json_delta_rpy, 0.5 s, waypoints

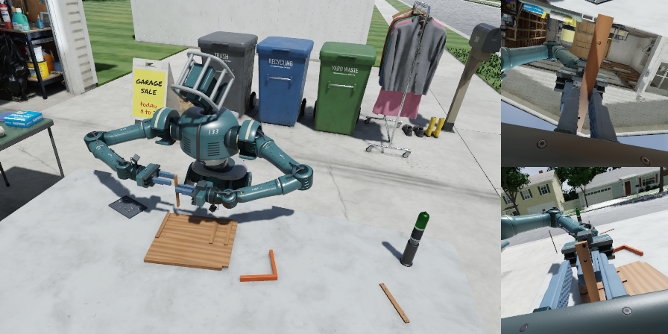R 381 -20 210, 0 100 0, 100 0 0, 34. L 382 17 177, 0 -100 0, 100 0 -1, 14. Base. Camera 1361 550 930, -83 -21 -51, -27 96 4

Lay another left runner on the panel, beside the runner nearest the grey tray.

{"right": {"position": {"x": -4.1, "y": -69.3, "z": -8.8}, "rotation": {"roll": -12.3, "pitch": -1.7, "yaw": 0.6}}, "left": {"position": {"x": 3.2, "y": 8.5, "z": -15.3}, "rotation": {"roll": 12.5, "pitch": -10.5, "yaw": -3.0}, "grip": 0.00}, "base": {"forward": 0.0, "left": 0.1, "turn_left": 0.0}}
